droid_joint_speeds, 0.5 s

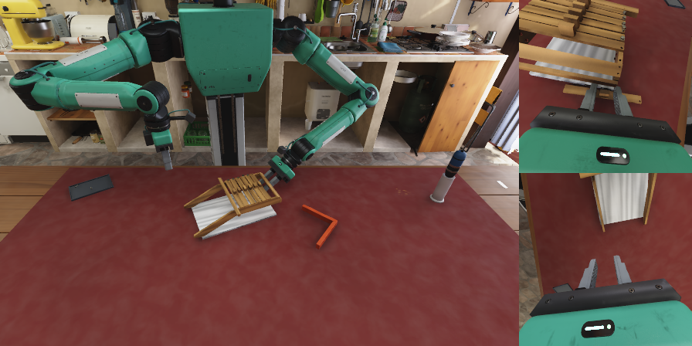R joints 67 60 -75 127 -102 93 -34, 444 -261 217, -1 0 -100, 99 17 -1, 32. L joints 32 51 -81 114 -115 20 -29, 394 64 20, 17 -80 -57, -98 -20 -1, 32. Torso joints 692. Base. Camera 1194 -165 700, -77 21 -60, 25 97 1

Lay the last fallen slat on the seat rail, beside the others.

[0.00, 0.00, 0.00, 0.00, 0.00, 0.00, 0.00, 0.71, 0.00, 0.00, -0.01, 0.00, 0.01, -0.02, -0.02, 0.93, 0.000, 0.000, 0.000, 0.000]
